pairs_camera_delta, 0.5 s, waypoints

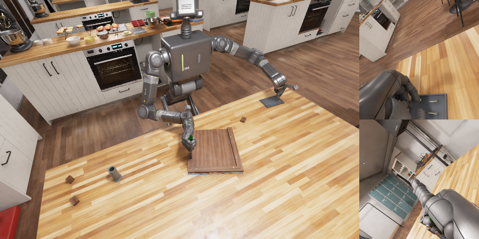R 93 121 807, 66 46 -59, -75 46 -48, 0, tips 66 95 80, 22 41 72, 5 39 71, -11 36 69, -28 42 74. L 728 -164 1264, 11 69 71, -68 57 -45, 3, tips 17 -34 106, 18 -60 108, 6 -44 74, -10 -40 66, -21 -39 60. Base. Camera 850, -7 -72 -69

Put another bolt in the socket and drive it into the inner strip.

R: position x=+0 y=+2 z=+3 rotation rx=+0.2 ry=+0.1 rz=-0.2 thumb thumb_x=-2 thumb_y=+1 thumb_z=+0 index index_x=+0 index_y=+1 index_z=-5 middle middle_x=+0 middle_y=+1 middle_z=-5 ring ring_x=-1 ring_y=+1 ring_z=-5 little little_x=+0 little_y=+0 little_z=-2 | L: position x=+0 y=+0 z=+0 grip=-1 thumb thumb_x=+0 thumb_y=+0 thumb_z=+0 index index_x=+0 index_y=+0 index_z=+0 middle middle_x=+0 middle_y=+0 middle_z=+0 ring ring_x=+0 ring_y=+0 ring_z=+0 little little_x=+0 little_y=+0 little_z=+0 | base forward=+0 left=+0 turn_left=+0.0
